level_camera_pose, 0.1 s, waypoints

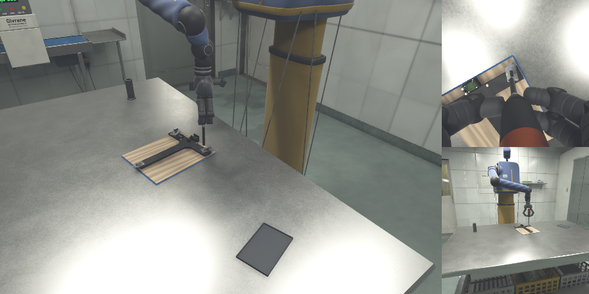R -65 518 991, -1 100 -10, 21 -9 -97, 20, tips 0 -23 158, 15 18 160, -15 21 160. Base. Camera 669, 0 54 84, 100 0 0
R484630498499600490521491403020t500500500i500500500m500500500 B500500500

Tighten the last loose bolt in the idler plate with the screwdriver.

R485631500500600490521491403005t500511495i500491495m500490495 B500501500
